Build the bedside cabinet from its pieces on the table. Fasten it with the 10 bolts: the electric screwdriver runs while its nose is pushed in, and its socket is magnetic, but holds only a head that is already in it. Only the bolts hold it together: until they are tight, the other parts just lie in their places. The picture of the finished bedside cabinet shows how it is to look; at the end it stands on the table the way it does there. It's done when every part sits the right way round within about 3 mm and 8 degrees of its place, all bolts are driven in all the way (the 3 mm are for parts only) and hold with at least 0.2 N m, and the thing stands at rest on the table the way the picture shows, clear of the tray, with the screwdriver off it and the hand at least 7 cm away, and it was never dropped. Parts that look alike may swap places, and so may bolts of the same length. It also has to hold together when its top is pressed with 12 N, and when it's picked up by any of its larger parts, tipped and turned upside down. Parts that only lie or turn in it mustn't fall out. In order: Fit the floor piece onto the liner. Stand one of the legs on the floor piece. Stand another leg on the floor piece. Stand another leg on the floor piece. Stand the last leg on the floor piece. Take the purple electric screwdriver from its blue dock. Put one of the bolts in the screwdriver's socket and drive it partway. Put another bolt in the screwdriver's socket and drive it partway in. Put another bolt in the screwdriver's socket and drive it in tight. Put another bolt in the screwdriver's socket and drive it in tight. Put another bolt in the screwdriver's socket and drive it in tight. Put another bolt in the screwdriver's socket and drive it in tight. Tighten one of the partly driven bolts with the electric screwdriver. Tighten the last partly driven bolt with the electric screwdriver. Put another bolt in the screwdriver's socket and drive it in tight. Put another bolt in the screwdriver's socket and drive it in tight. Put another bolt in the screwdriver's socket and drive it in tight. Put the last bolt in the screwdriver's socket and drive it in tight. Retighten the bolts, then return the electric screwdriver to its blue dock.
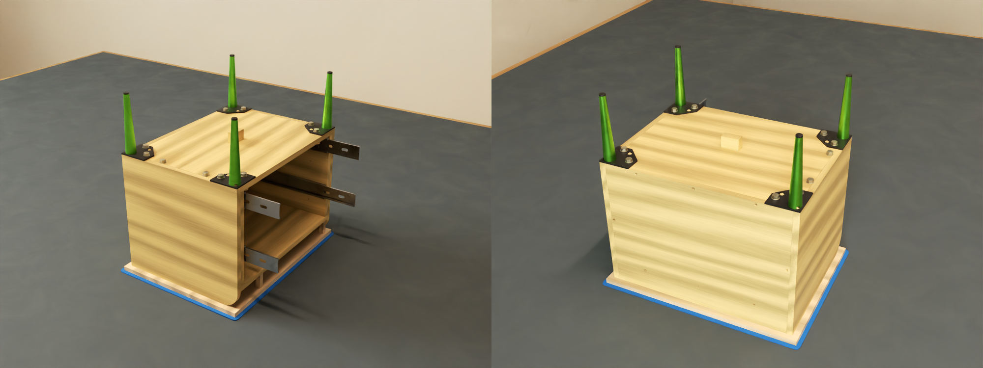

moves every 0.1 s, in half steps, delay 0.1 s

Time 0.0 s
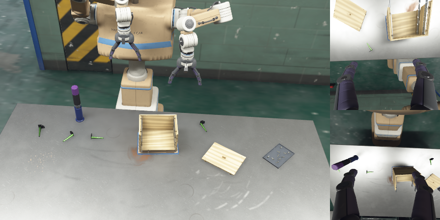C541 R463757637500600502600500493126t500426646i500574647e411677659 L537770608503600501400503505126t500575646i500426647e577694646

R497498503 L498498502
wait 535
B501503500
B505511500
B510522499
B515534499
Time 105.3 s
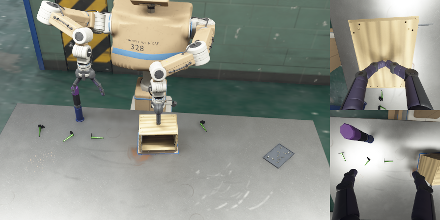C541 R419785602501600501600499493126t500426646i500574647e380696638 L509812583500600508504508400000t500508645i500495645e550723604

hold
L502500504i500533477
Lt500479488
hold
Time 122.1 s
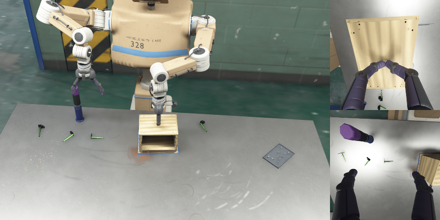C541 R419785602501600501600499493126t500426646i500574647e380694636 L509813583499600506504506400000t500508645i500495645e552730603

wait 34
L500498506
hold
hold
hold
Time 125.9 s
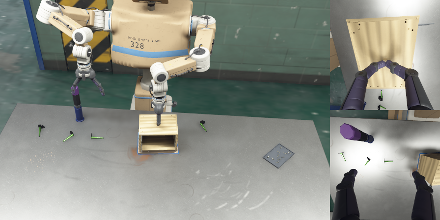C541 R419785602501600501600500493126t500426646i500574647e380694636 L509813583499600506504506400000t500508645i500495645e552730603

hold
L500496504
hold
L500498504
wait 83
Lt500486493i500521488
Lt500498499i500504498
Lt500502500i500498500
Lt500503500i500497500
hold
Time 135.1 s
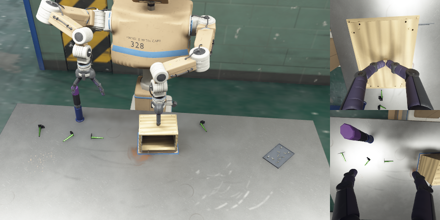C541 R419785602501600501600499493126t500426646i500574647e380694636 L508813583499600506504506400001t500511645i500493646e552730603

hold
Lt500503500i500495500
Lt500504501i500494501
L504494504t500506501i500492501
L502492504i500494501e496488500
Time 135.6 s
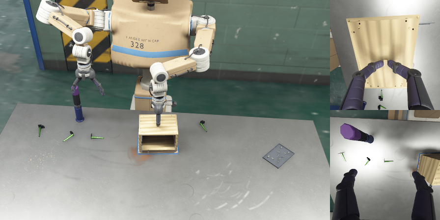C541 R419785602501600501600499493126t500426646i500574647e380694636 L508813583499600506504506400009t500514646i500488646e552730603

L502488504t500507500i500491500
L502482504i500493500e496478500
L502474502t500507500i500492500
L502464502t500507500i500493500e496464502
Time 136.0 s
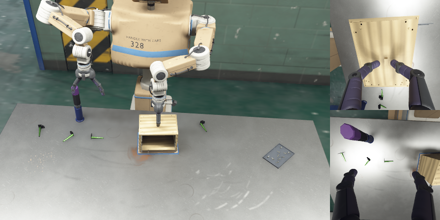C541 R419785602501600501600499493126t500426646i500574647e380694636 L508811584499600506504506400026t500522646i500479646e552727603

Re502506500 L502460504t500508500i500491500e496458504
L502458502t500507500i500492500
L502470504t500505500e496468506
L502478502
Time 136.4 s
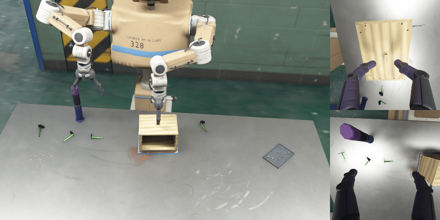C541 R419786602501600501600499493126t500426646i500574647e380694636 L508804583499600506504506400045t500531646i500470646e552720603

hold
hold
hold
hold
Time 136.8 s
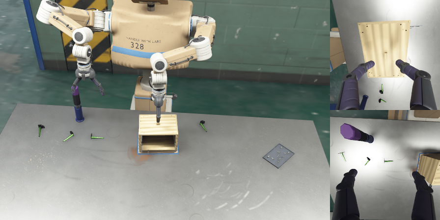C541 R419785602501600501600499493126t500426646i500574647e380694637 L508802583499600506504506400049t500533646i500467646e552717604

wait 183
R502494502t500510500i500490500
R502490504t500507502i500493503
R504486504t500510503i500484504
R502486502t500517503i500472503
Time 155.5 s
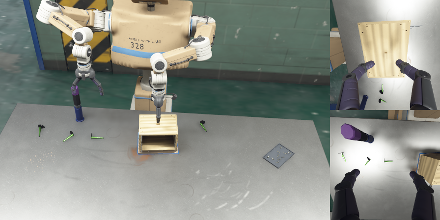C541 R419785602501600501600499493118t500433647i500567648e380694637 L508802583499600506504506400049t500533646i500467646e552717604

R502486500500502500500i500474502
R502488500500504500500t500516500i500475499
R504490502500506500500t500509499i500488498
R504494500500506500500t500514497i500484495
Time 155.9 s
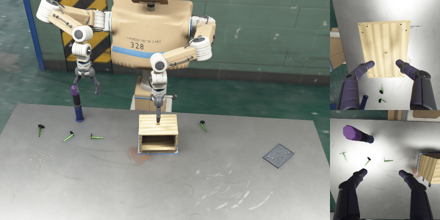C541 R419782602501600501600499491071t500451650i500539651e380693638 L508802583499600506504506400049t500533646i500467646e552717604

R504500500500510502500t500515495i500487493
R506508498500518502500t500519494i500482492
R508526494498530502500t500516495i500485493
R507550486498544502500t500510496i500490495
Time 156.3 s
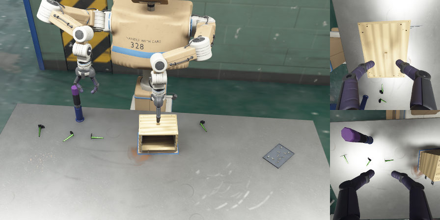C541 R419783601500600501599500483033t500470645i500520644e381693636 L508802583499600506504506400049t500533646i500467646e552717604

R507572482498558502500t500508494i500489487e517540457
R507586482498568502500t500512486i500489479
R509594481498574502500t500511482i500494485
R509598483496576504500i500499494
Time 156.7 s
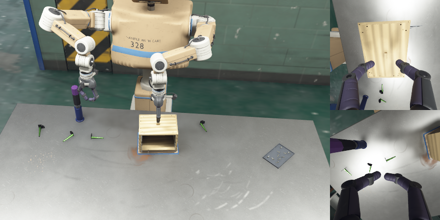C541 R419797598499600501585502448001t500485636i500503628e384701629 L508802583499600506504506400050t500533646i500467646e552716604

R511598483496578504500i500501501
R511600481494578504500t500502497
R509596479494576502500t500496506i500510508e530574470
R509596477494572502500t500492505i500515508
